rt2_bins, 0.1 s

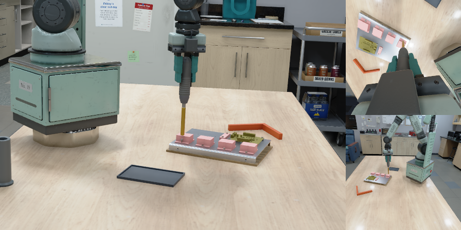R 293 202 217, 0 0 -100, -43 -90 0, 31. Camera 1439 -890 502, -71 66 -24, 67 74 4

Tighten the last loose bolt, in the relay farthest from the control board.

0 128 128 129 128 128 128 255
